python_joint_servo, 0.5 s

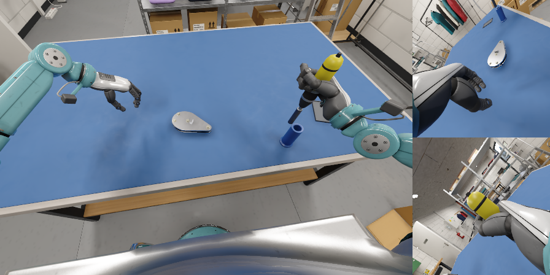R joints -30 81 7 129 93 29 65, 465 -265 1031, 44 89 12, 90 -45 0, 0, tips 36 65 102, 20 37 70, 6 36 68. L joints 67 36 -51 73 86 -72 -47, 591 201 863, 0 -1 -100, -35 94 -1, 30, tips 15 -25 125, 21 -69 125, 4 -70 125. Torso joints 256. Base. Head -8 58. Camera 158 -10 1295, 52 -7 -85, -14 -99 0
right.servo_j([-0.523, 1.407, 0.124, 2.259, 1.619, 0.501, 1.139])
right.gripper.move(0.000)
right.move_thumb(0.036, 0.065, 0.102)
right.move_index(0.020, 0.037, 0.070)
right.move_middle(0.006, 0.036, 0.068)
left.servo_j([1.173, 0.635, -0.886, 1.271, 1.506, -1.252, -0.814])
left.gripper.move(0.030)
left.move_thumb(0.015, -0.025, 0.125)
left.move_index(0.021, -0.069, 0.125)
left.move_middle(0.004, -0.070, 0.125)
torso.move(0.256)
base.move(0.000, 0.000, 0.000)
head.move(-0.141, 1.013)

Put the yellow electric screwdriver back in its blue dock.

right.servo_j([-0.720, 1.277, 0.348, 2.251, 1.479, 0.429, 1.225])
right.move_thumb(0.034, 0.071, 0.099)
right.move_index(0.022, 0.046, 0.054)
right.move_middle(0.006, 0.046, 0.057)
left.servo_j([1.172, 0.637, -0.886, 1.275, 1.505, -1.252, -0.812])
left.move_thumb(0.015, -0.024, 0.125)
